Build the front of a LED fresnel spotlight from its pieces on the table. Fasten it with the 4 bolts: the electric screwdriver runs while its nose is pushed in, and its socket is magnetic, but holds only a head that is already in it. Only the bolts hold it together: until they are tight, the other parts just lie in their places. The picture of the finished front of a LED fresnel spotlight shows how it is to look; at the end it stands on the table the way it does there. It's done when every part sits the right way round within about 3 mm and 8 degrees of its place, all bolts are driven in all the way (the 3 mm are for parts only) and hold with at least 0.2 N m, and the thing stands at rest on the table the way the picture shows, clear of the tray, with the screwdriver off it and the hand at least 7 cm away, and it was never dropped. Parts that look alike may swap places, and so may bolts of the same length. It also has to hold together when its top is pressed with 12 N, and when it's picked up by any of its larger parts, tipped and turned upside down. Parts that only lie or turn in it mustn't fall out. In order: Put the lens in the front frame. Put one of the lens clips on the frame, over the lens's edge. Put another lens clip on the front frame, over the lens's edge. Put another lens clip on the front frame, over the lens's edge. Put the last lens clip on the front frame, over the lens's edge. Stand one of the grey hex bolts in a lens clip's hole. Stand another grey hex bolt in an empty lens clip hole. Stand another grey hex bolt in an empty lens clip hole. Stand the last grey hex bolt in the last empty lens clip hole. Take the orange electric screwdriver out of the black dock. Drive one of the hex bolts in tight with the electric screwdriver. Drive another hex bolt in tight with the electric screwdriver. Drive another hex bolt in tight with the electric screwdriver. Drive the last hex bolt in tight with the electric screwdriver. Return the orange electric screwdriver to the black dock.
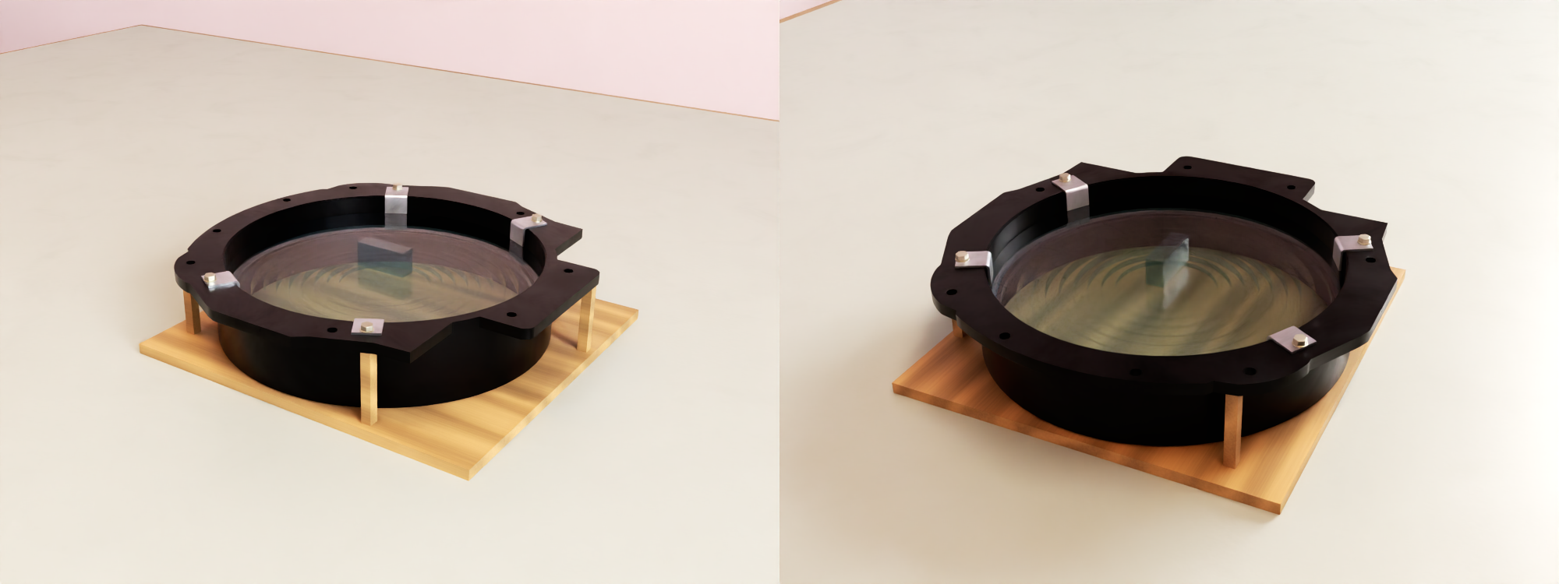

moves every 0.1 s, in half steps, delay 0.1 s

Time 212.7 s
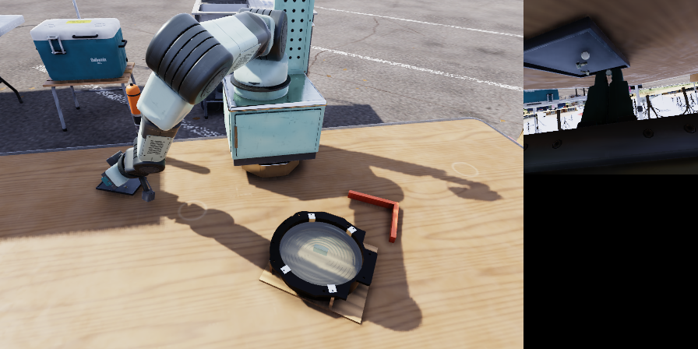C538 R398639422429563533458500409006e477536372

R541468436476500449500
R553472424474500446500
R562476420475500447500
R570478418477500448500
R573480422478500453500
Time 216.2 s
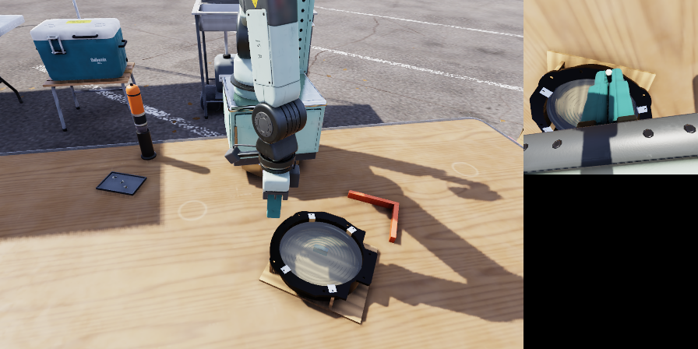C538 R513622375500600500496500600006e503485395

R540504518500420500500
R540504518500420500500
R537504519500422500500
R539504520500418500500
R540504518500418500500
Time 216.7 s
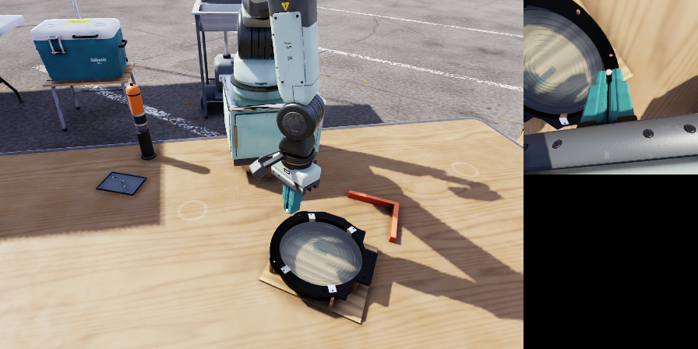C538 R523623380500600500431500573006e509486394

R537506516500420500500
R535508515500420500500
R533510514500422500500
R526512515500432500500
R521514516501442498500
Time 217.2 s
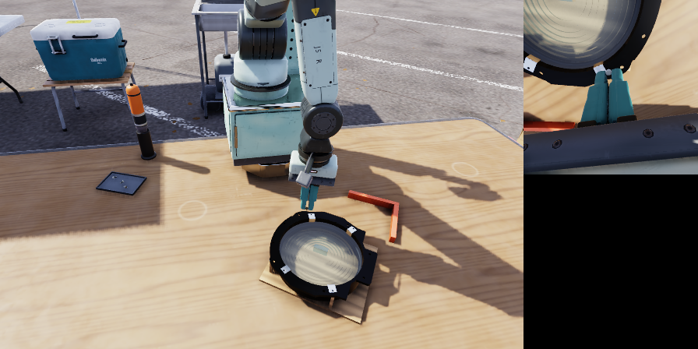C538 R533625384500600500400500509006e514487393

R511514518501464498500e516510493
R501510514500484500500
hold
hold
R500500500
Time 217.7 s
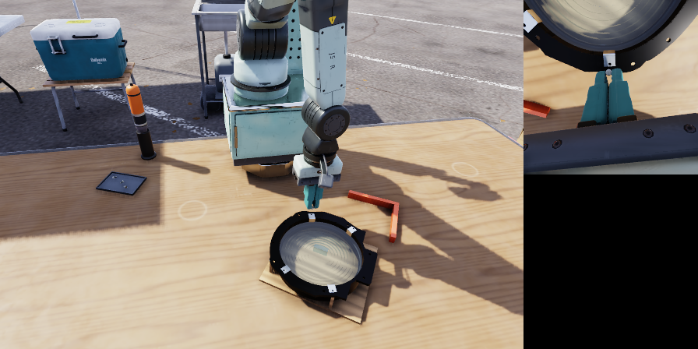C538 R535628388500600500402500480006e518489392

hold
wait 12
R501504498
R499506497
R499508497
R500506496
